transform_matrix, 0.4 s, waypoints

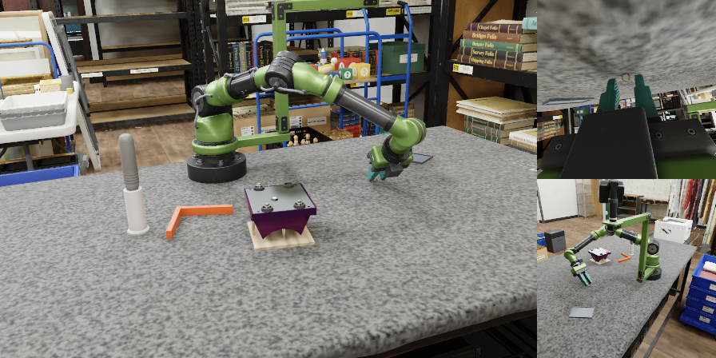R 260 369 24, -72 7 -69, -10 -100 1, 24. Camera 1345 -289 467, -89 29 -34, 33 94 -4
matrix: 0.689 -0.098 -0.718 0.260 -0.072 -0.995 0.067 0.369 -0.721 0.006 -0.693 0.024; gripper: 0.024

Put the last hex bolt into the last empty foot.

matrix: 0.477 -0.098 -0.873 0.264 -0.052 -0.995 0.083 0.368 -0.877 0.006 -0.480 0.024
